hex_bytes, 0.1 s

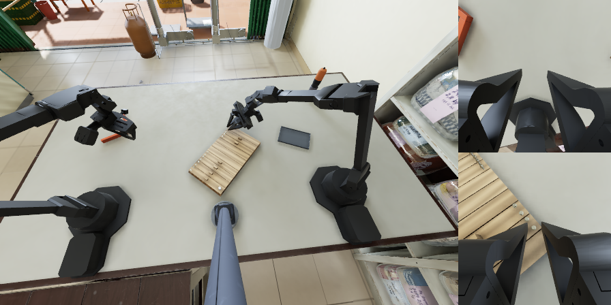R 4 612 496, -63 75 -20, -30 0 95, 18. L -385 502 360, 0 100 1, 92 1 -39, 34. Head -6 60. Camera 652, 0 87 50, 100 0 0

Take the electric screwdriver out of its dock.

8357FF7C18008008009708008008008008008007E5800800
